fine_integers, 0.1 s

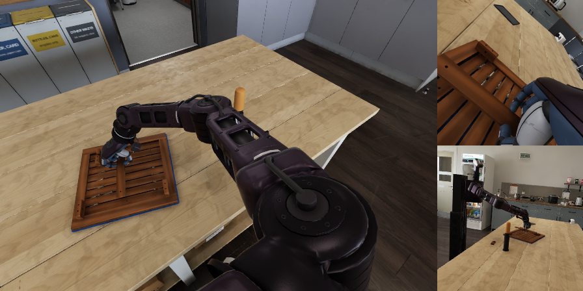R 597 -163 819, -5 -1 -100, 56 83 -4, 11, tips 14 22 91, 15 55 91, 5 38 53, -8 36 47, -18 35 43. Base. Head -51 50. Camera 100 -62 1391, 41 -50 -77, -77 -63 0
59731,-16295,81879,-9058,-29662,428,1141,1436,2233,9095,1504,5463,9138,532,3806,5272,-814,3613,4660,-1816,3504,4260,0,0,0,-8855,8729

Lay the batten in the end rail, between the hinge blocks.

59807,-16264,80202,-9101,-29701,432,0,1436,3206,8720,1595,4508,8758,534,3811,5306,-825,3569,4677,-1787,3506,4262,5,0,-1,-8853,8729
